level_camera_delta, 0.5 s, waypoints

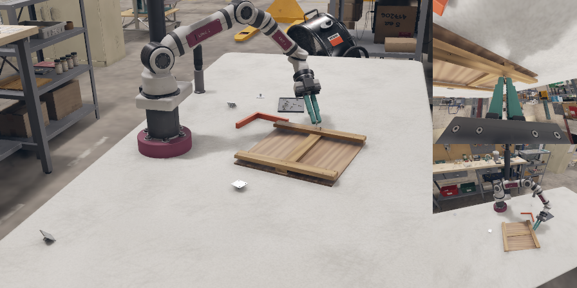R 299 603 1498, 15 67 -73, 99 -9 13, 6. Camera 1419, -1 41 91, 100 4 0

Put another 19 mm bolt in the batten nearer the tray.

R500505500500500500494
